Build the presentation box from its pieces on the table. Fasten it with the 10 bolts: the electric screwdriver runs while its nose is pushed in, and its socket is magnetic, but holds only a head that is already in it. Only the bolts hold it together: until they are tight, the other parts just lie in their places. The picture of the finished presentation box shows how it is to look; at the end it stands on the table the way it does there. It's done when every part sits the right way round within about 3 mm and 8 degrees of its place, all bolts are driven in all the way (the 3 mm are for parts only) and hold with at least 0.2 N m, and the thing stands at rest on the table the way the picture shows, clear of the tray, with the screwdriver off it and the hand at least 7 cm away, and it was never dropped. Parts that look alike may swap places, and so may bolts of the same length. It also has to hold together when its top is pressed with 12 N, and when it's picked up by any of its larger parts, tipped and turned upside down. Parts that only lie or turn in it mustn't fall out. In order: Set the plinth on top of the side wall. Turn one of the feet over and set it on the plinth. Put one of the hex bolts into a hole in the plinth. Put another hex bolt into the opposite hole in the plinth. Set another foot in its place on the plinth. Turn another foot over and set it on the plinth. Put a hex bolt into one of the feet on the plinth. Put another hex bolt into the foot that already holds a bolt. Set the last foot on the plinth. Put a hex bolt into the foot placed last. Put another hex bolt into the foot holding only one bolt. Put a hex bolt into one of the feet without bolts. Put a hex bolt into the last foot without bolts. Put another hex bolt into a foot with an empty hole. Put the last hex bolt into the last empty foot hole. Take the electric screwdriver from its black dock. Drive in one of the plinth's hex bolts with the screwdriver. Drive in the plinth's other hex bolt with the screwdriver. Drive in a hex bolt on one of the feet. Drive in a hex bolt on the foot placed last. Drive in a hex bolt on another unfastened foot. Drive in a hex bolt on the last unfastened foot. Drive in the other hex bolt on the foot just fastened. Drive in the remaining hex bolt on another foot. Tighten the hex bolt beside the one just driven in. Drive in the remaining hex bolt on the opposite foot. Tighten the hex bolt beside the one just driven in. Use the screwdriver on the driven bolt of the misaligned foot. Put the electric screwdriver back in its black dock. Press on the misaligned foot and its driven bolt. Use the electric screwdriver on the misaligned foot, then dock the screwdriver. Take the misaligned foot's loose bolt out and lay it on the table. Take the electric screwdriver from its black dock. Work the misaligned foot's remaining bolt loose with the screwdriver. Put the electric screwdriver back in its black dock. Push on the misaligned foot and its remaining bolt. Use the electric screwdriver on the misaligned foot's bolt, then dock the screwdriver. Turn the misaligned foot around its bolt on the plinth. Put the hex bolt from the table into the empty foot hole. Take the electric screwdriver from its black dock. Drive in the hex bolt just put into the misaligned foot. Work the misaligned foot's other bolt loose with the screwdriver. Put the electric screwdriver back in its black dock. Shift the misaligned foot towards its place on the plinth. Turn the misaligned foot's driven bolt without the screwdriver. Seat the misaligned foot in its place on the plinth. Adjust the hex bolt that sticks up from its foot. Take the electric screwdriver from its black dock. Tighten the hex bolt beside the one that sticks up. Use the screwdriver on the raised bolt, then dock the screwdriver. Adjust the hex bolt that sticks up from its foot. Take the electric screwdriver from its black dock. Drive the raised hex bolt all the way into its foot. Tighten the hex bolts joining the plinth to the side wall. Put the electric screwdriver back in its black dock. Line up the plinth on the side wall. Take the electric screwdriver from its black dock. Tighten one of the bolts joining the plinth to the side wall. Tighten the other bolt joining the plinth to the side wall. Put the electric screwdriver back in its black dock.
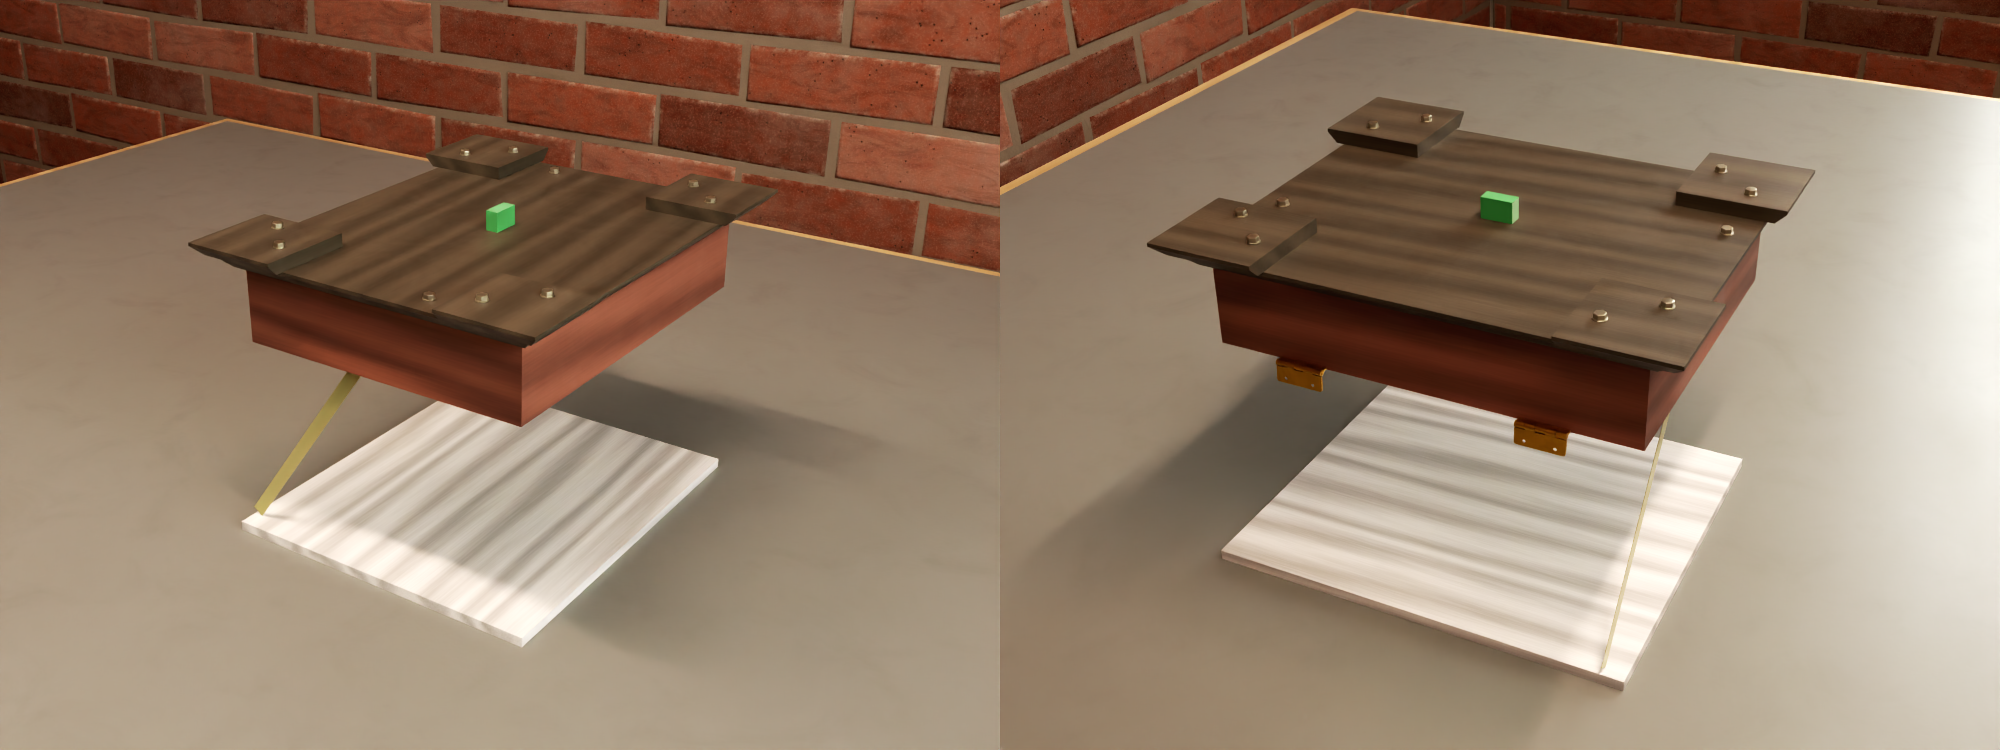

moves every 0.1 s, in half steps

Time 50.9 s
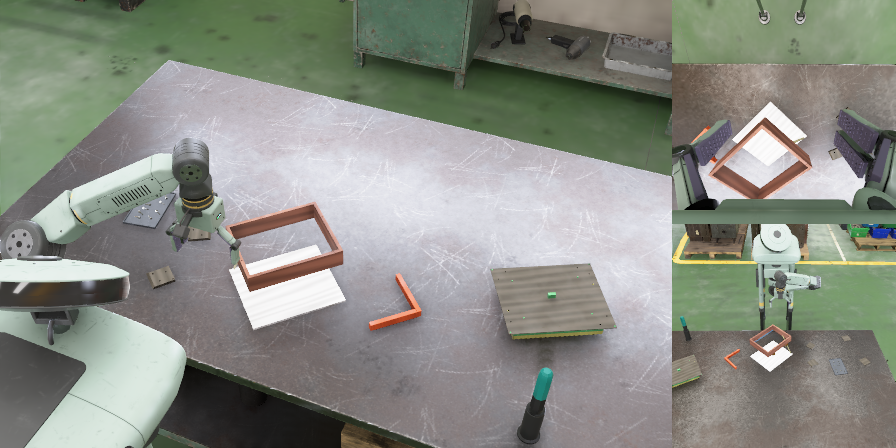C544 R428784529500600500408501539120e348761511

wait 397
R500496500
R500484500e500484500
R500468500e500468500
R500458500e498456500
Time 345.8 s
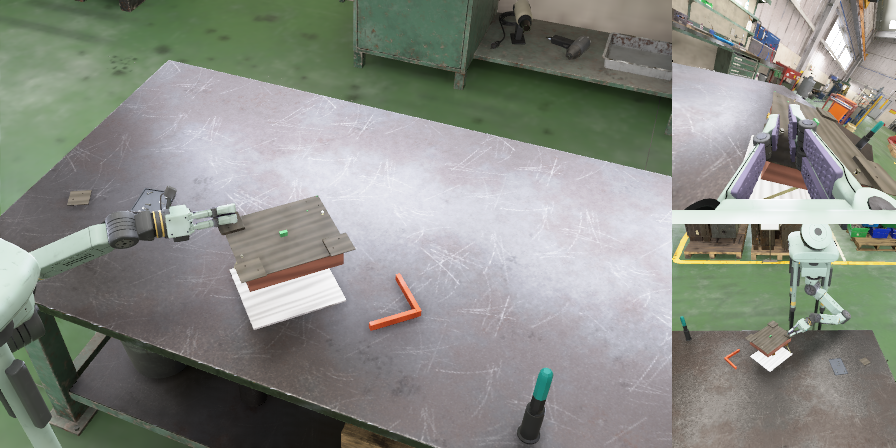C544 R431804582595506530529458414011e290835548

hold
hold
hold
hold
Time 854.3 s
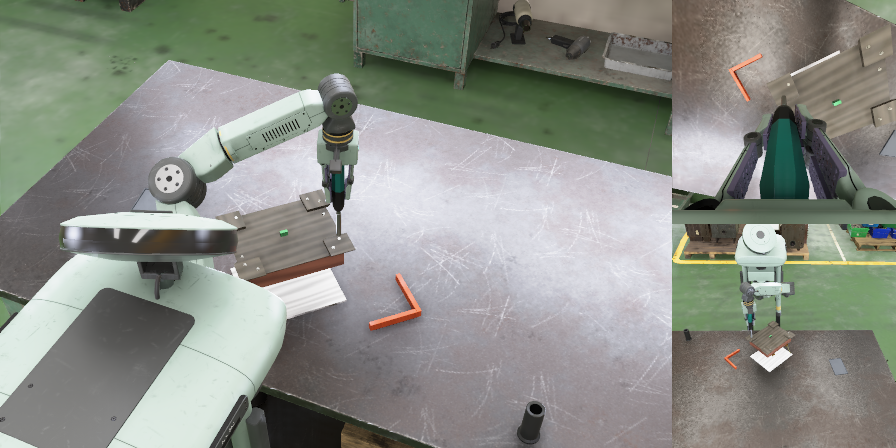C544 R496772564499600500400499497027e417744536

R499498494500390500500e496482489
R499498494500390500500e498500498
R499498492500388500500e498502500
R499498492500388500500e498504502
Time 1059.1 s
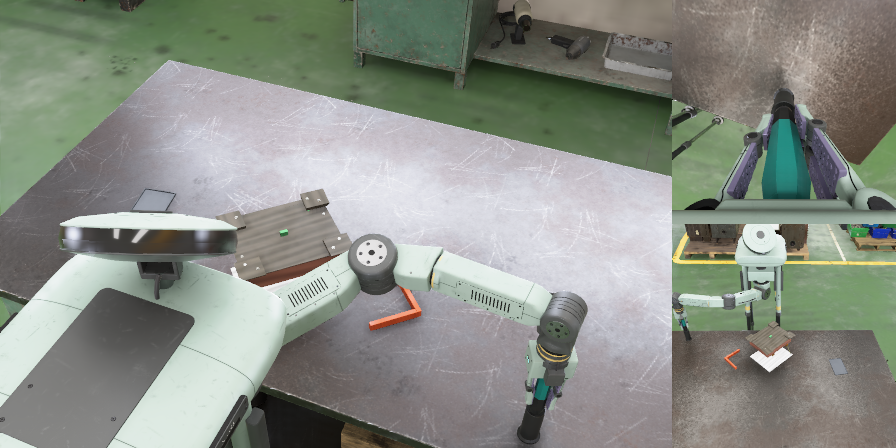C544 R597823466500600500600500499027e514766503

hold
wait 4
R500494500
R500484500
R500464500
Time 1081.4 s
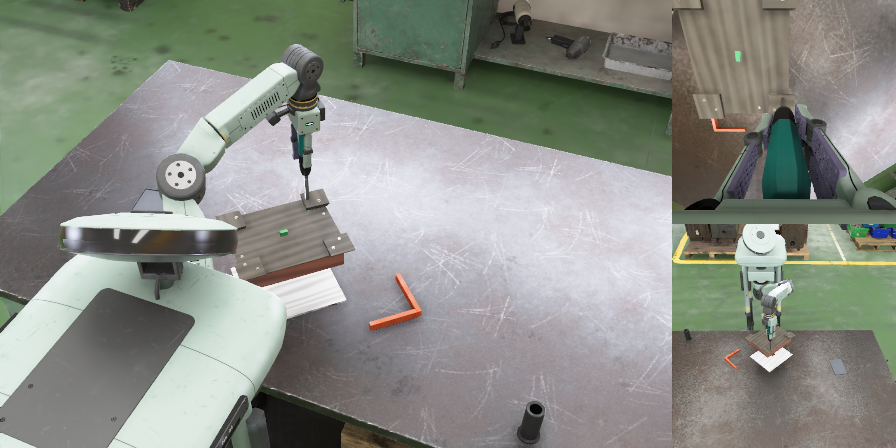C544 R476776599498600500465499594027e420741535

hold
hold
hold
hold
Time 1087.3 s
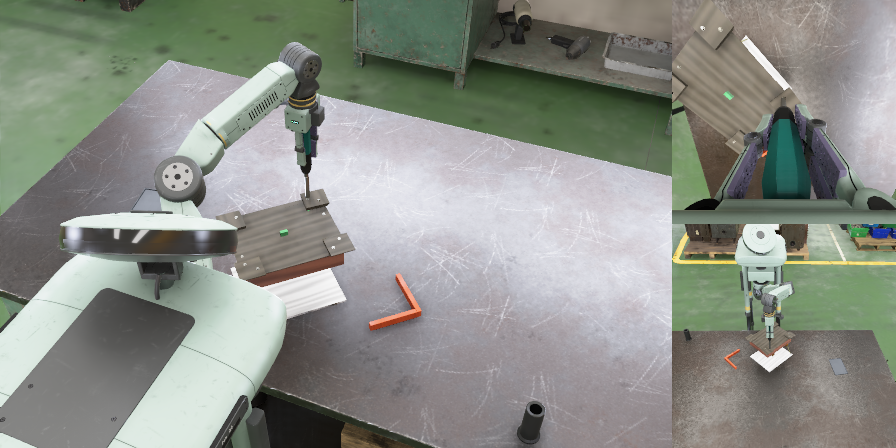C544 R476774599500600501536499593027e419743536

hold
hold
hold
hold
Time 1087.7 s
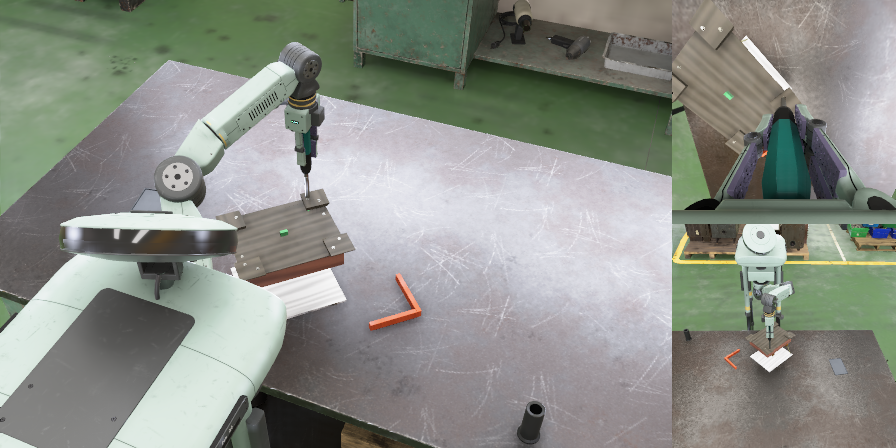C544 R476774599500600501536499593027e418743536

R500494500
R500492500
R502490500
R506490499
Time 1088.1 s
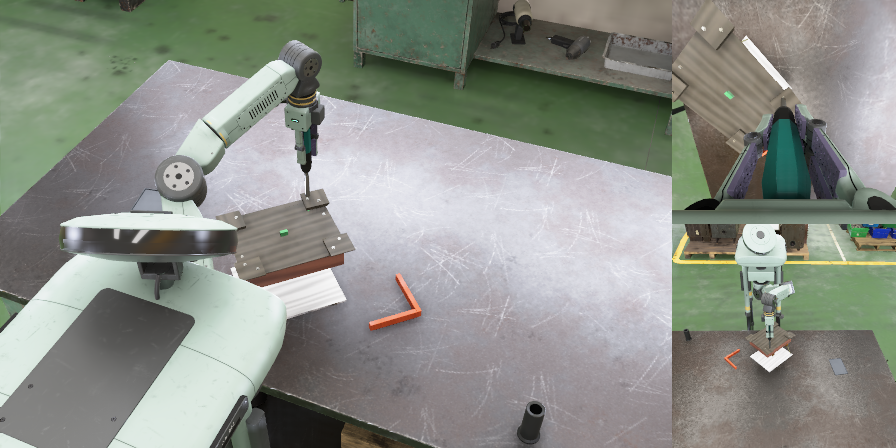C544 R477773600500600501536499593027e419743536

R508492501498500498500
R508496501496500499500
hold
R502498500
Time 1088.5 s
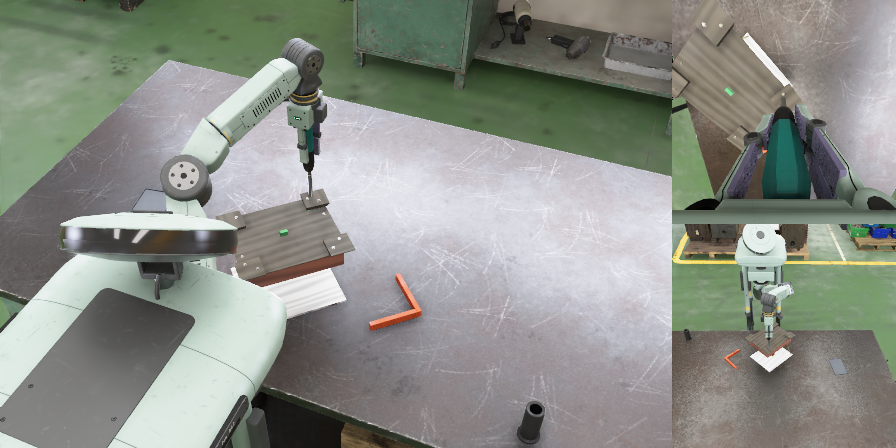C544 R478772600500600499536501593027e421743537

hold
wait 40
R507498493500510500500
R517496481500520500500
R536496461500534500500
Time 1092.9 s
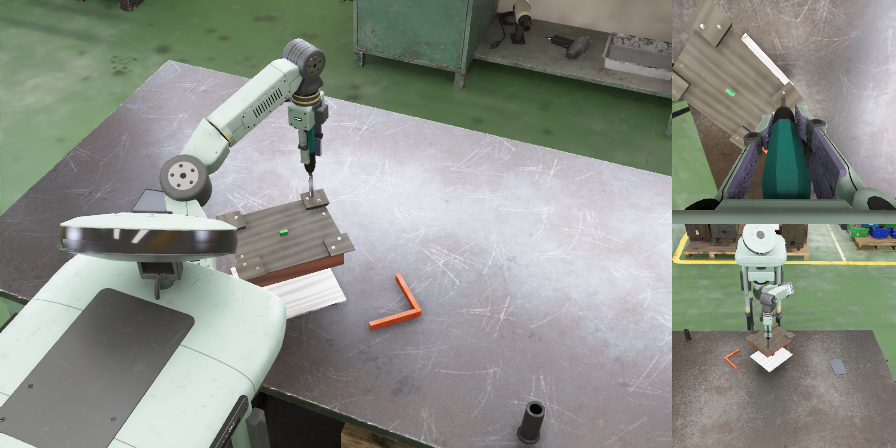C544 R480772598500600500542500591027e421743537

R553496442500546500500
R565498430500548500500
R568498423500542498500
R568498423500536498500e511502504
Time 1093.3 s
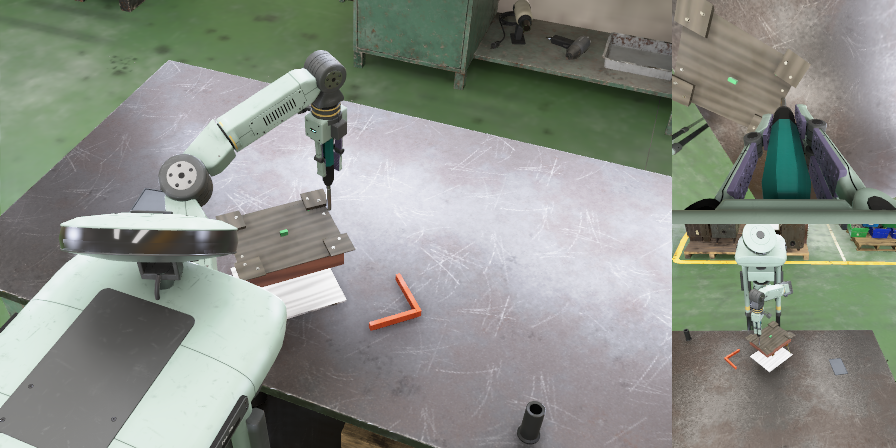C544 R492772585500600500568500573027e422742536

R568500423498532498500
R572502423498530500500
R574504422500526500500
R574504420500524500500
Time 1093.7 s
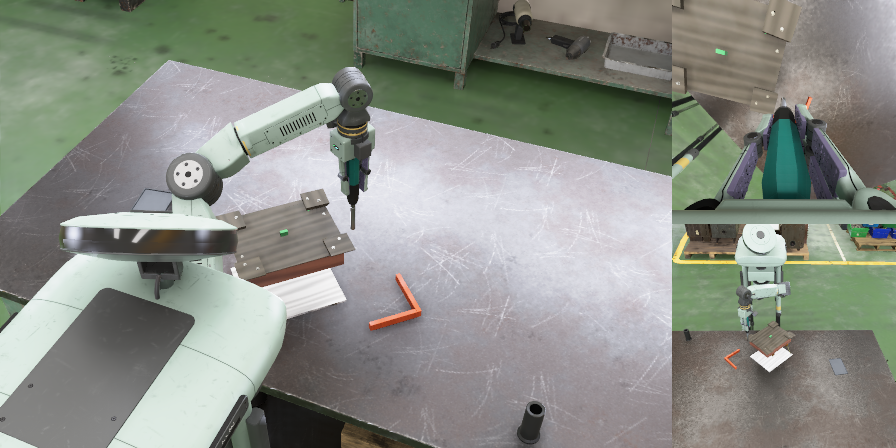C544 R506773569500600500582500557027e427742537

R570506423500522498500
R570510423498522498500e542508509
R572514421500522498500e552526519
R570520423500522500500
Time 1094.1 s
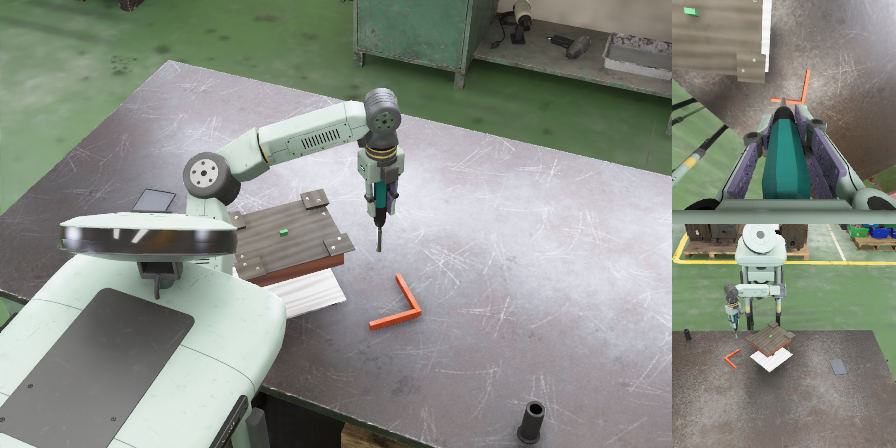C544 R519774554501600500589499545027e436743539

R570526425500522500500
R570528425498520500500
R568528425500520498500
R568528423500520498500e560512498
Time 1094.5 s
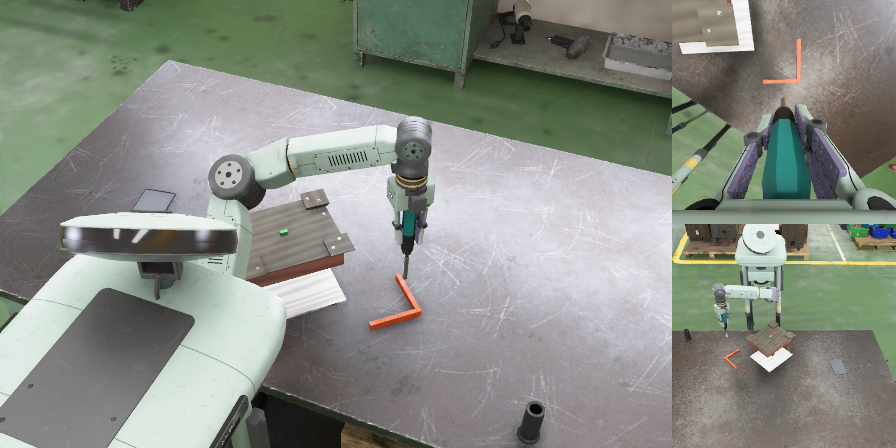C544 R535781537500600500596500529027e448745539

R566524424500520498500
R570522421500522500500
R568516425500522500500
R568514425500522498500
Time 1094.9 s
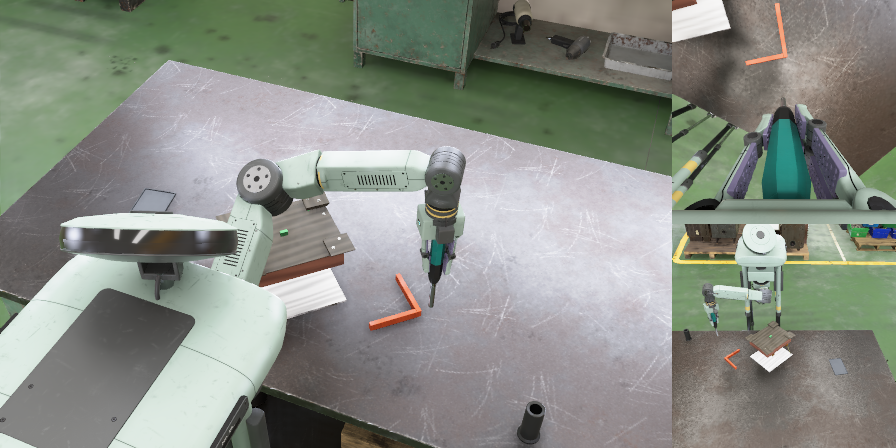C544 R549786521500600500599500515027e462747537

R570514423500522498500
R570512421500522498500
R568510421500522498500
R568510425502524498500
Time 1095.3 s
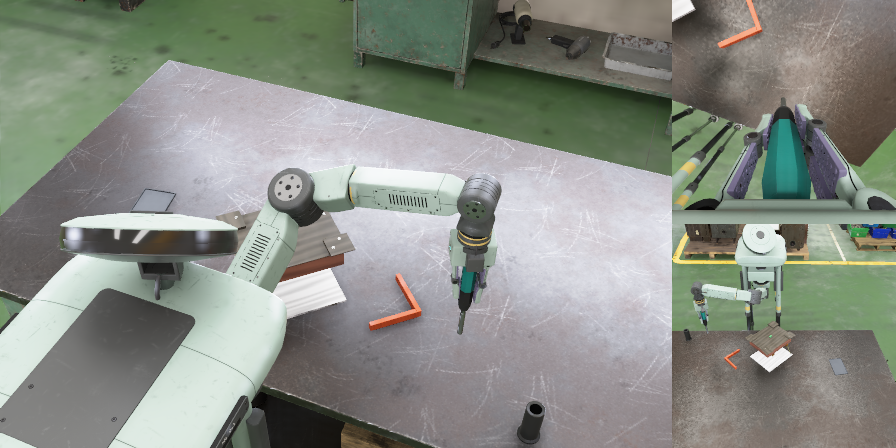C544 R563789504501600499600499499027e478748530

R570510425502526498500
R570512423500528500500
R570510421500528498500
R570512423500532498500
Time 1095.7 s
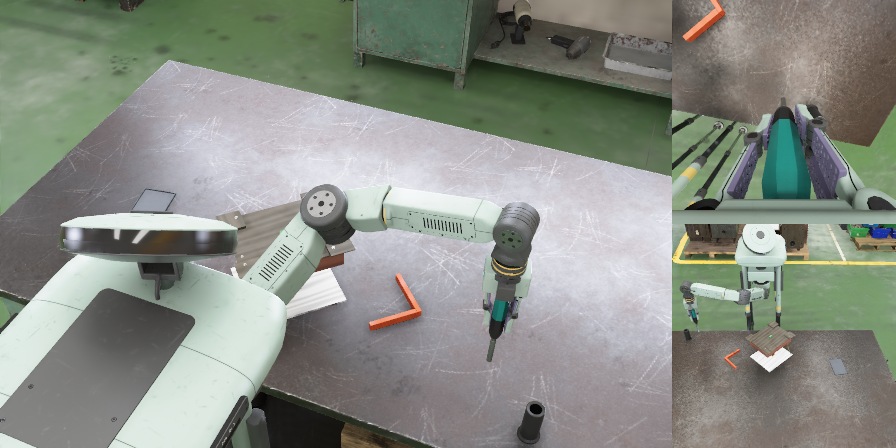C544 R577791489500600500598499480027e494750520

R570512423502536498500
R567512428502542498500
R560510435502546498500
R550508447500548498500
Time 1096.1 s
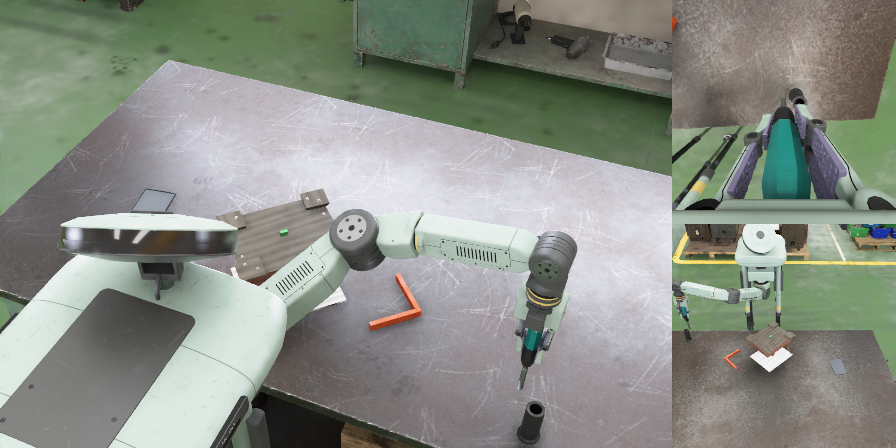C544 R591794473501600500588499452027e508754505

R540506459500548498500
R524502476502538498500
R514500485502526498500
R507500495500514498500
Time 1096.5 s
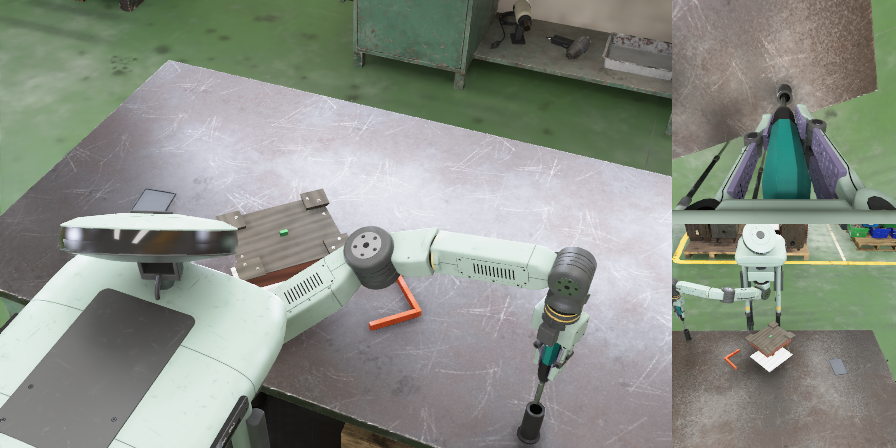C544 R597795467502600500572499430027e513756498

hold
hold
hold
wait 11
R500502498
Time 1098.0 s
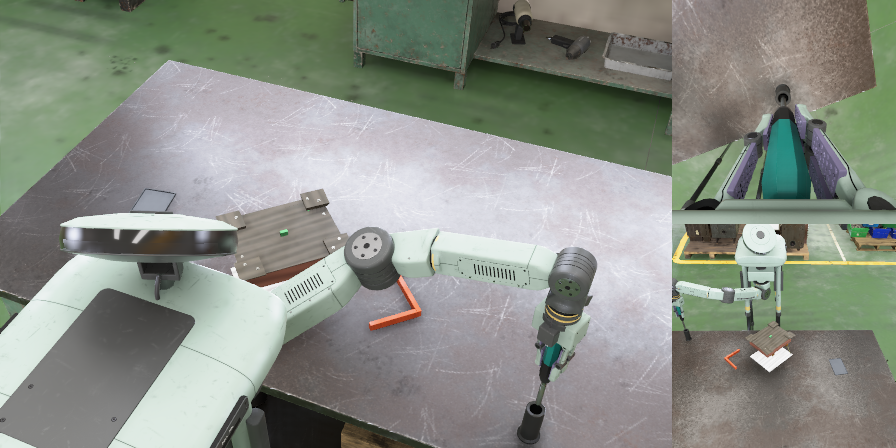C544 R597796467502600500570498429027e513757498

R498508498
R498518498
R498524498
R500534498
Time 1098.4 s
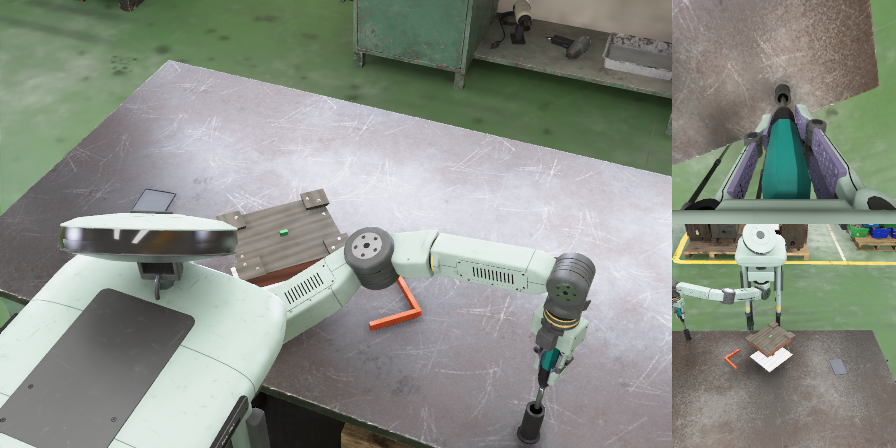C544 R597799466502600500570498429027e513758499

R500540498
R500548500
R498550500
R500548500
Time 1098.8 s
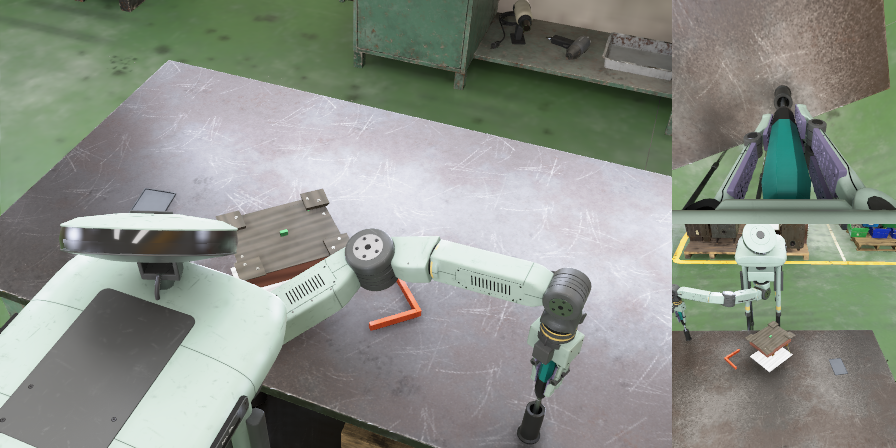C544 R597807466502600500570498429027e513762502

R500546500
R500540500
R498532500
R498520500
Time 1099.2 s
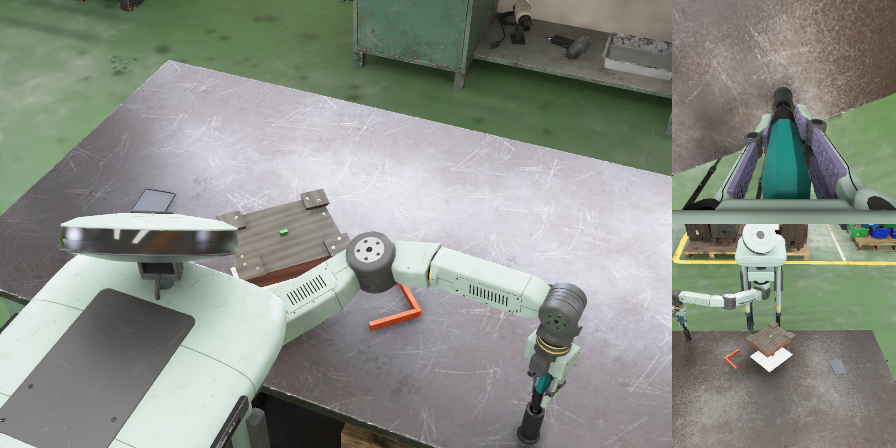C544 R597818466502600500570498429027e514766504

R500508500
R500502500
hold
hold
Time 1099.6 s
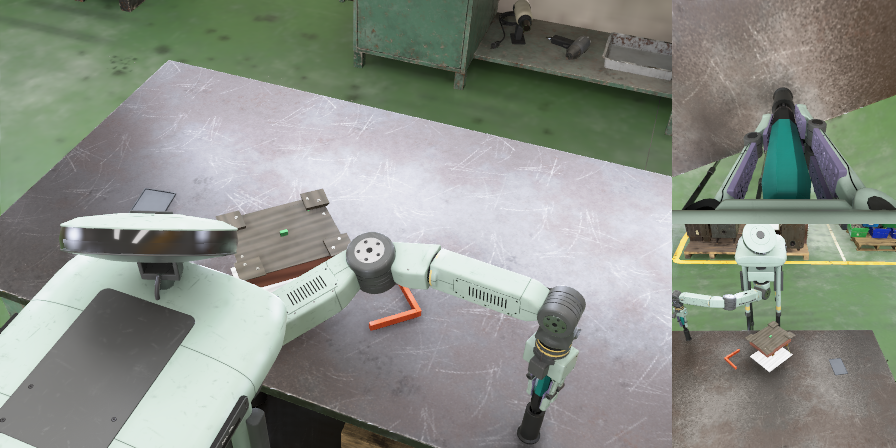C544 R597819466502600500570498429027e514767505

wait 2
R500500500
R500504500
R500508500
R500508500
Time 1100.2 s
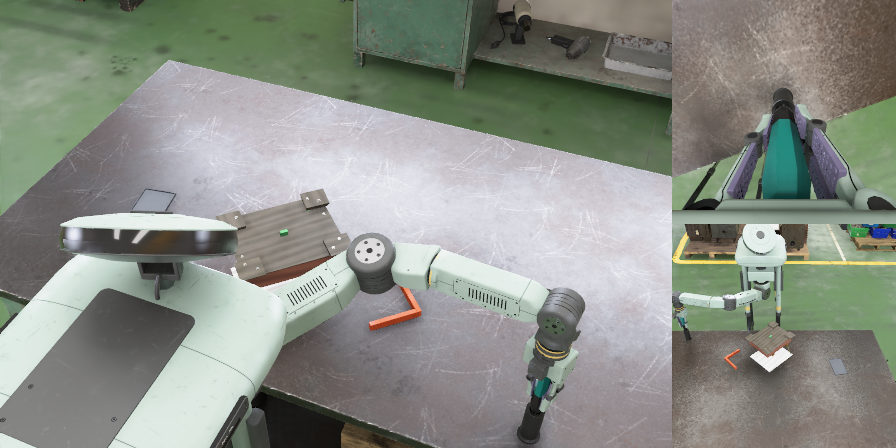C544 R597820466502600500570498429027e514767505

R500508500
R500508500
R500508500
R500508500
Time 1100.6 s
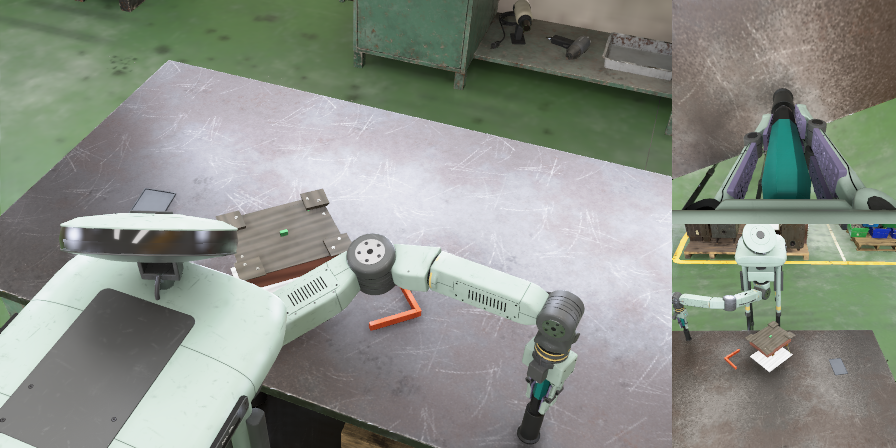C544 R597822466502600500570498429027e514768505

hold
R500498500
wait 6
R500500500500500500517
hold
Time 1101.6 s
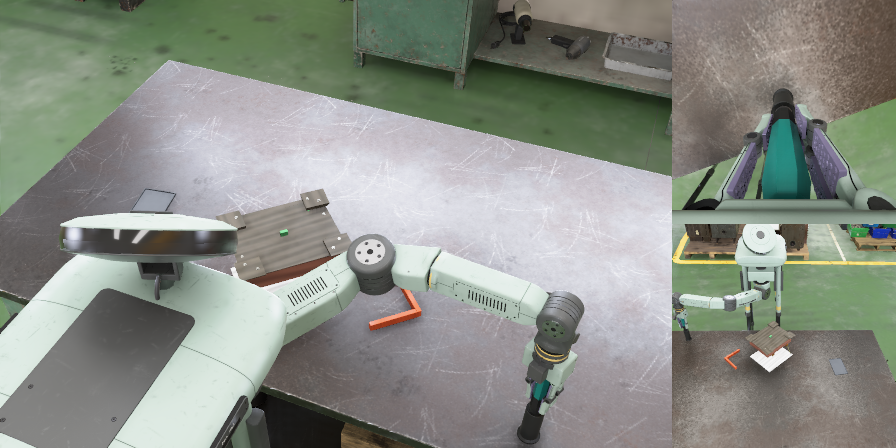C544 R597823466502600500570498429031e514768505

hold
hold
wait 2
R500496500
R500488500
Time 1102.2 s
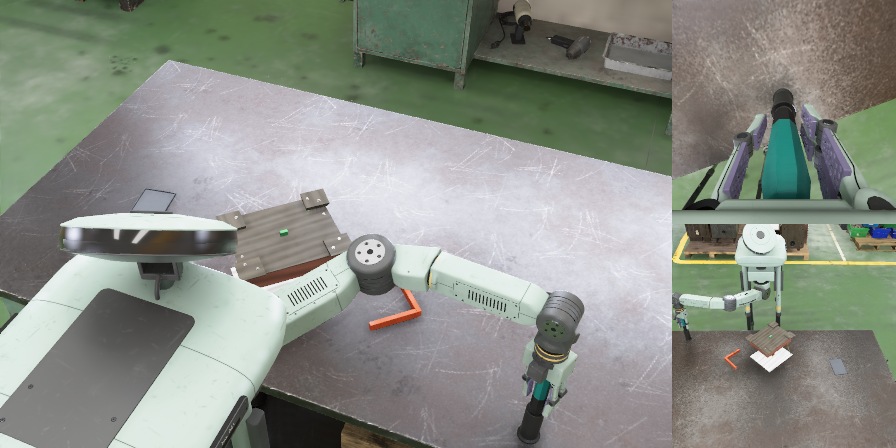C544 R597823466502600500570498429044e514768505

R498474500
R498462500
R500448500
R500436500
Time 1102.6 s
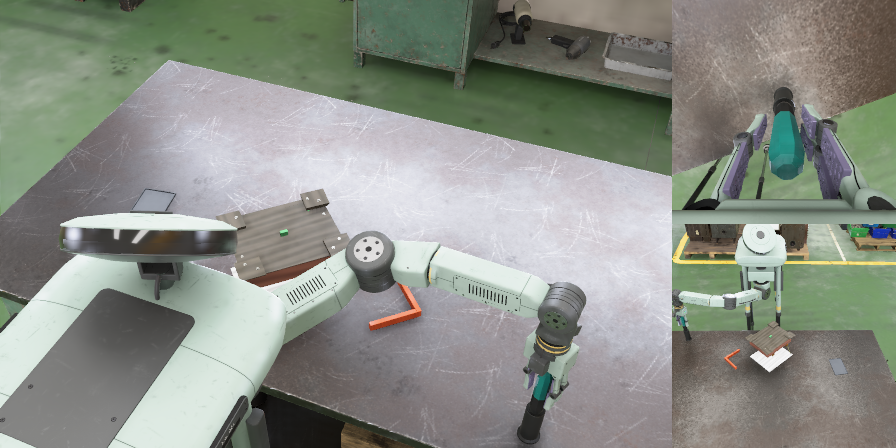C544 R597815466502600500570498429044e513765504

R500428500
R500428502
R500432500
R500440500
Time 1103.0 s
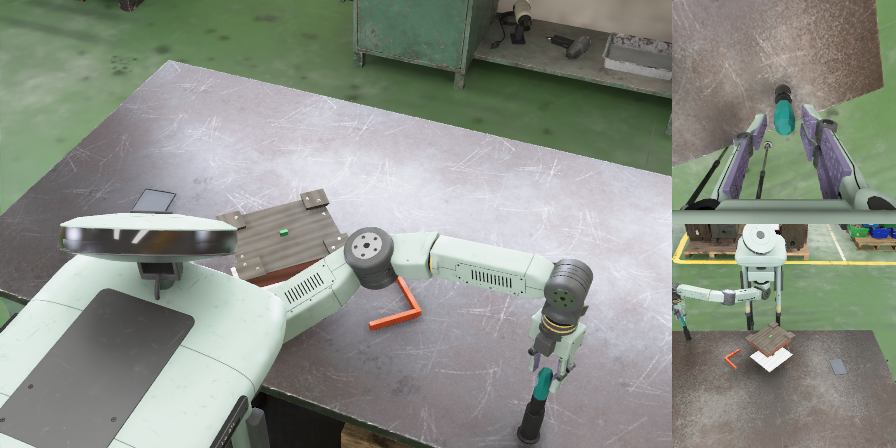C544 R597802466502600499570498429044e513758500

R500456500
R500468500
R500482498
hold
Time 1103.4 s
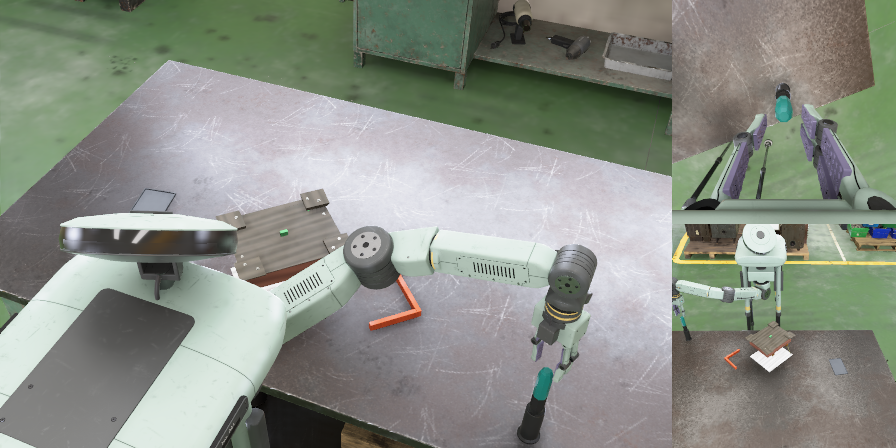C544 R597793466502600499570498429044e513755497

hold
hold
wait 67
R500500502500500500468
R493500507500504500500
